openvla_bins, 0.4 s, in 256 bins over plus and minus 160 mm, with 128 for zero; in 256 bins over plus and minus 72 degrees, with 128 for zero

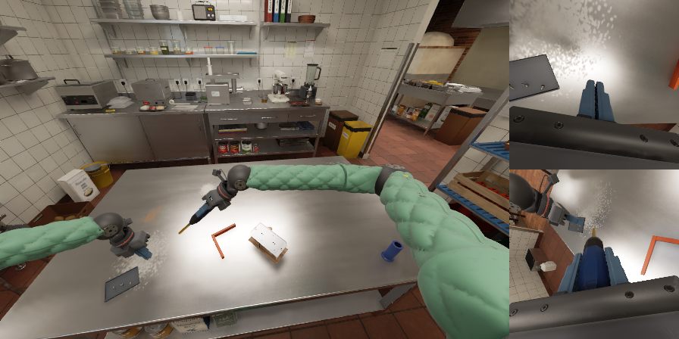R -193 159 636, -70 63 33, 40 -3 91, 32. L -433 347 685, 27 77 58, 94 -34 2, 2. Camera 1533, 0 -82 -58

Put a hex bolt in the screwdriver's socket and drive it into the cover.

128 128 128 128 128 128 52 161 104 133 106 83 78 1
